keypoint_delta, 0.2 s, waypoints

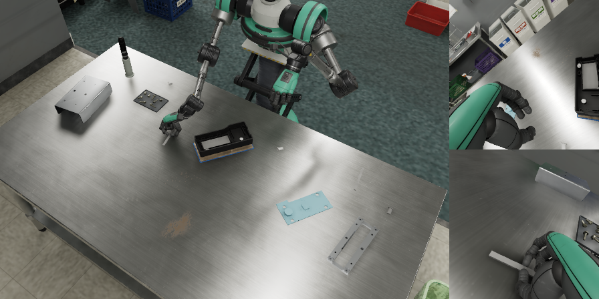R -257 1352 1188, -11 95 -28, -93 0 37, 0, tips 18 37 106, 19 57 107, 7 45 63, -10 43 56, -22 42 51. L 201 1060 1107, 0 100 0, 55 0 83, 19, tips 15 -30 125, 24 -64 125, 6 -64 125, -10 -40 66, -22 -39 60. Base. Camera 1349, 0 77 63, 100 1 0

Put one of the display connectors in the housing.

R500485500504500498496500501t501506498i500495497m500500500r500500500l500500500 L490487506506499507501501499t500500500i500500500m500500500r500500500l500500500
